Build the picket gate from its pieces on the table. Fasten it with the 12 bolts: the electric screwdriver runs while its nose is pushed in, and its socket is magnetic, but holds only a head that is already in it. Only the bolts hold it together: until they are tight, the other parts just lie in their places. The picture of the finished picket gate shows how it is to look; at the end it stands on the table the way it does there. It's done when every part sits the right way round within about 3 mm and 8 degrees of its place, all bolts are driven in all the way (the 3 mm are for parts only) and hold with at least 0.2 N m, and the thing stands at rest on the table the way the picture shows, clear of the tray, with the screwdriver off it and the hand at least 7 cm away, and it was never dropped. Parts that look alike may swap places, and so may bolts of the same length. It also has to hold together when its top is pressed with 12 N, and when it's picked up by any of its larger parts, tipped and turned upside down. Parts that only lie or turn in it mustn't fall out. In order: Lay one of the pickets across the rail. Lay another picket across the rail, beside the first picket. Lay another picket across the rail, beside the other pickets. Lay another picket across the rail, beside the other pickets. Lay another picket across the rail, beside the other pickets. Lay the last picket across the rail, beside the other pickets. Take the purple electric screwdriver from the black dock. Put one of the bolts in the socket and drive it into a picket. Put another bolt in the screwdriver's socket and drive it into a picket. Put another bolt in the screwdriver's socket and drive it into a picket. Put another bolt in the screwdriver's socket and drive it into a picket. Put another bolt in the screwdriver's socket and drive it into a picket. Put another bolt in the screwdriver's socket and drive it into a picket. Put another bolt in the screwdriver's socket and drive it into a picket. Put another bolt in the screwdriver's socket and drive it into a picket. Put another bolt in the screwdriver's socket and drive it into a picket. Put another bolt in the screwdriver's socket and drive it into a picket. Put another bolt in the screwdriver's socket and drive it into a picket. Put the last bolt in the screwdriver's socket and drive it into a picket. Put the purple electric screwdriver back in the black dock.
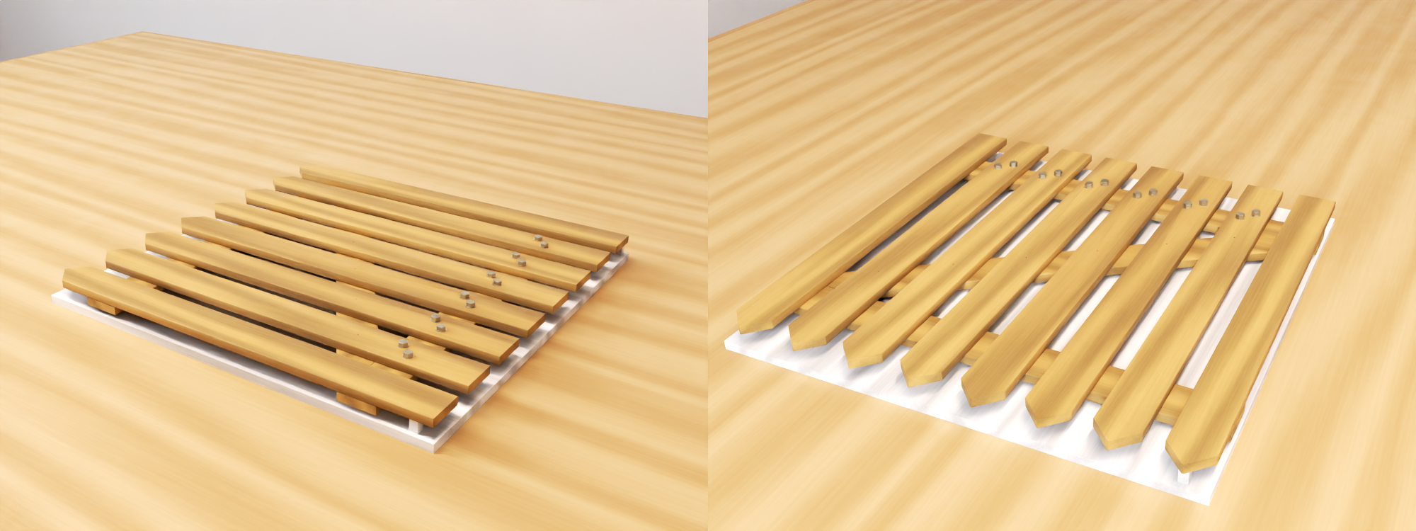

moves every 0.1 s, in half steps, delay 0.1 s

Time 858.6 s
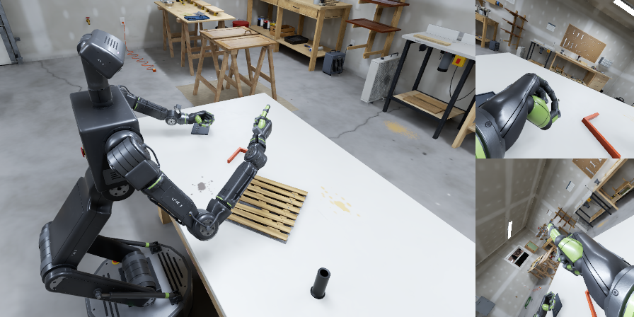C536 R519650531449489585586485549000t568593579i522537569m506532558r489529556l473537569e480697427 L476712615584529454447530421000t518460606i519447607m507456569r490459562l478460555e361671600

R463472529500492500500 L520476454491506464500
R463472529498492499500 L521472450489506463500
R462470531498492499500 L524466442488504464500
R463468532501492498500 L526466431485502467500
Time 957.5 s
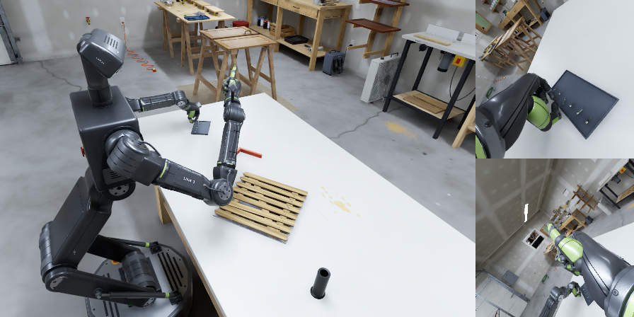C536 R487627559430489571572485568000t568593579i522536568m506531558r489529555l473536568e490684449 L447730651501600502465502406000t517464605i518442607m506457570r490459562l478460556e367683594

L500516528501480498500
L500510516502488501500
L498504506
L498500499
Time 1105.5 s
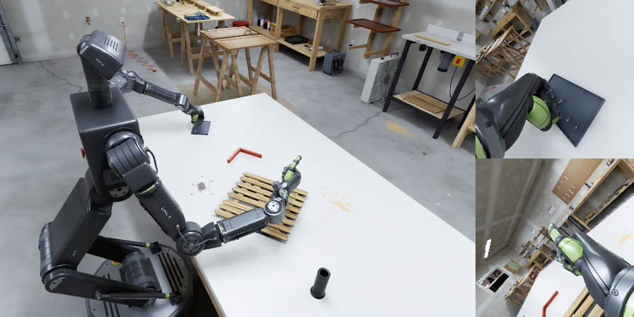C536 R552681491475490596596484523000t567594579i522536566m506532558r489529554l473535568e470703416 L453734647506600500449503414000t517463606i519442608m506456574r490460566l478461559e371652607

R500508497
hold
R500508497
hold
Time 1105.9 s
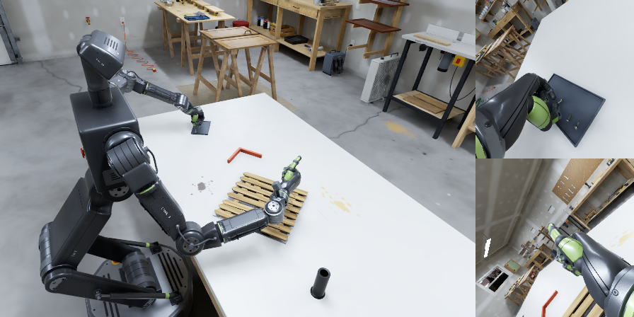C536 R552681491475490596596484523000t567594579i522536566m506532558r489529554l473535568e470703416 L453734647506600500449503414000t517463606i519442608m506456574r490460566l478461559e371652607

R500508497
hold
R500508497
hold
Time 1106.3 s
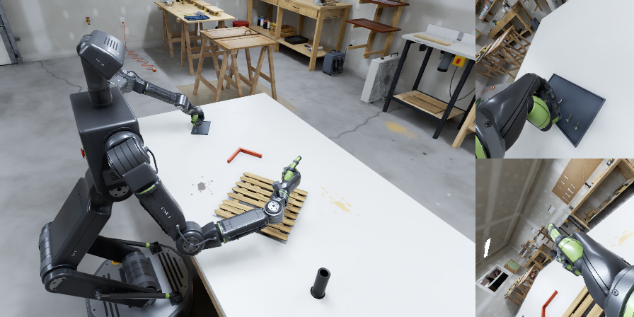C536 R552681491475490596596484523000t567594579i522536566m506532558r489529554l473535568e470703416 L453734647506600500449503414000t517463606i519442608m506456574r490460566l478461559e371652607

hold
R499508494
hold
R500508497
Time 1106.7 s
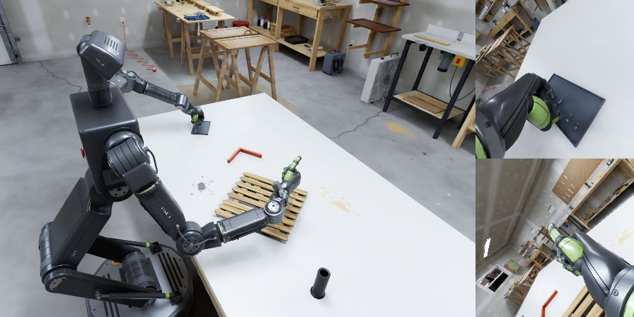C536 R552682491475490596596484524000t567594579i522536566m506532558r489529554l473535568e470703416 L453734647506600500449503414000t517463606i519442608m506456574r490460566l478461559e371652607

R500508497 L501498496
L505500494
L505504494
R500508497 L504506495
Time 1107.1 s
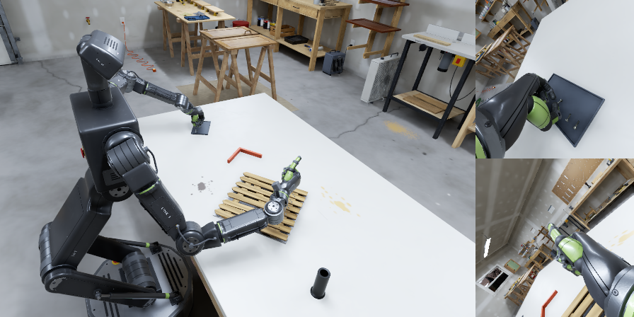C536 R552682491475490596596484524000t567594579i522536566m506532558r489529554l473535568e470704416 L453735646506600500449503414000t517463606i519442608m506456574r490460566l478461559e371653607

L503506497
L503506497
R501508496 L501508496
L500508497
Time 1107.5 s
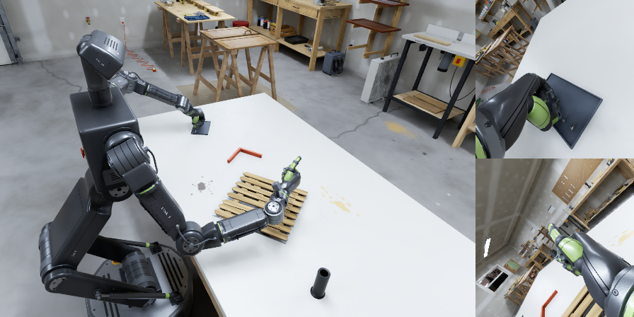C536 R552682491475490596596484523000t567594579i522536566m506532558r489529554l473535568e470704416 L454736646506600500449503414000t517463606i519442608m506456574r490460566l478461559e372654606

R498508496 L500496497
R500508497 L500496497
hold
hold
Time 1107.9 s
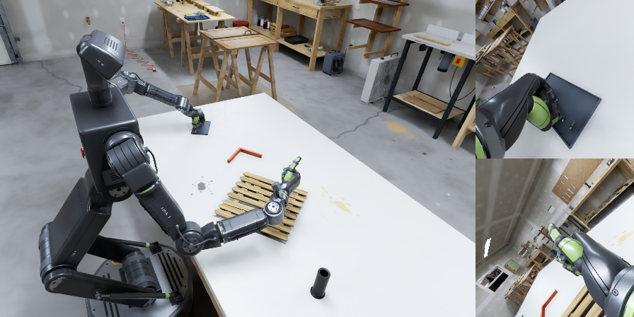C536 R552682491475490596596484524000t567594579i522536566m506532558r489529554l473535568e470704416 L454737646506600500449503414000t517464606i519442608m506456574r490460566l478461559e372654606

hold
hold
hold
L498498499
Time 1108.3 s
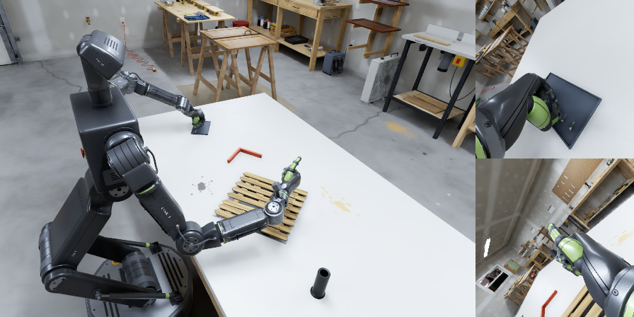C536 R552682491475490596596484523000t567594579i522536566m506532558r489529554l473535568e470704416 L454737646506600500449503414000t517464606i519442608m506456574r490460566l478461559e373654606

R498508496 L498502499
L498504499
Ri500502496r499502496l500501497 L500506497
R501508498 Lt500496501i500504501
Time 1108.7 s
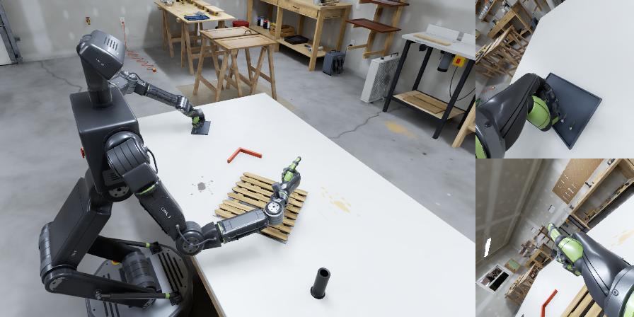C536 R552682491474490596596483524000t567594579i522535566m506532558r489529554l473535568e470704416 L454737646506600500449503414000t517463606i519442607m506456574r490460566l478461559e373654606

hold
Li500504501
R500510497 Lt500497500i500504500
Lt500500499i500501499
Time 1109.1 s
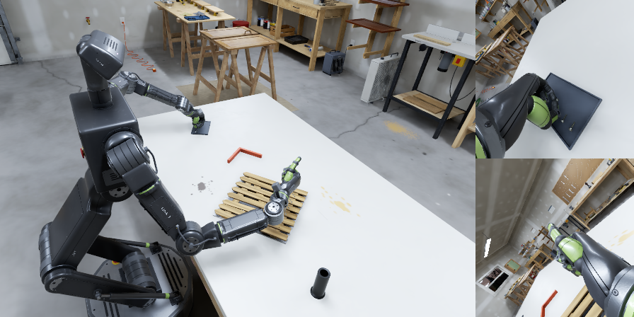C536 R552682491475490596596483524000t567594579i522535566m506532558r489529554l473535568e470704416 L454737646506600500449503414000t517460606i519446608m506456574r490460566l478461559e373654606

Lt501498498i501503498m500500499r500500499l501500499
Lm500500497r500500497l501500497
Lt501497498i501504498
Lt500496498i500505498m500500497r500500497l500500497
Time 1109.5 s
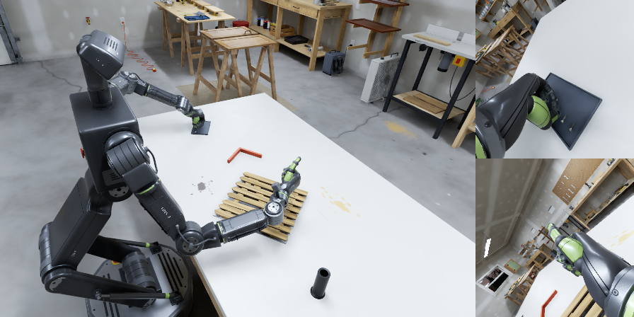C536 R552682491475490596596483524000t567594579i522535566m506532558r489529554l473535568e470704416 L454737646506600500449503414000t518460605i519446607m506456572r490460564l479461557e373654606

Lm500500497r500500497l500500498
L498500496t500498499i500503499m500500497l500499498
L497494497t500498500m500500497r500500497l501499498
L498486499t500499500i500502499m500500497r500499498l500499498
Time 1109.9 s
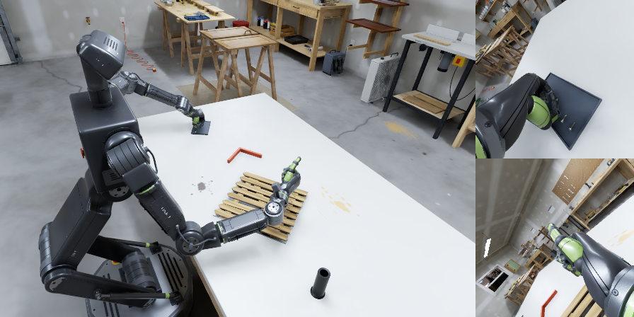C536 R552682491475490596596483524000t567594579i522535566m506532558r489529554l473535568e470704416 L454737646506600500449503414000t518459605i519447607m506456568r490460561l479461555e373654606

L500480500
L501484498t500499500i500501500r499498499
Lm500500501r499499500l500500501
Lr500499501
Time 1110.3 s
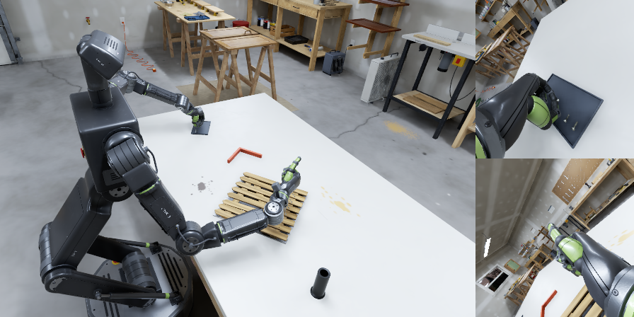C536 R552682491475490596596483523000t567594579i522535566m506532558r489529554l473535568e470704416 L454735646506600500449503414000t518460606i519447607m506456566r490459559l479460553e372653607

Li500502499m500500502
Lr500500501l500500501
Lm500500502r500501501
hold
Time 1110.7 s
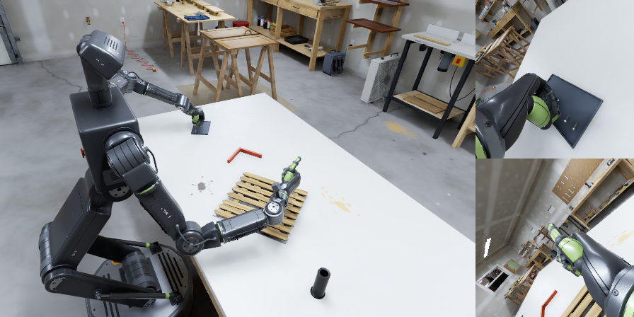C536 R552682491475490596596483523000t567594579i522535566m506532558r489529554l473535568e470704416 L454735646506600500449503414000t518460606i519447608m506456569r490459561l479460555e372653607

Lr500500501l501500501
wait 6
R501504496
R501482496
R501462493
R501464493 Lm500500501
